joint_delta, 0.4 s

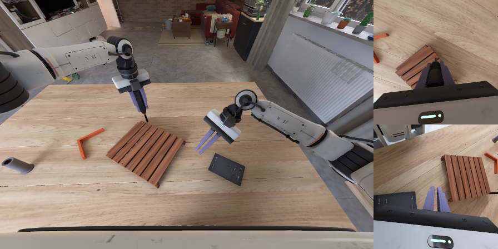R joints 54 37 -61 99 -88 82 -87, 401 -55 115, -23 51 -83, 68 69 24, 10. L joints 94 26 -101 58 -81 84 67, 600 216 169, -1 -1 -100, 57 -82 0, 29. Torso joints 375. Base. Head 0 50. Camera 147 0 579, 64 0 -77, 0 -100 0

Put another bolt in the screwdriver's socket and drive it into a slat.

R589559418628346630548501 L500501499504498498503471
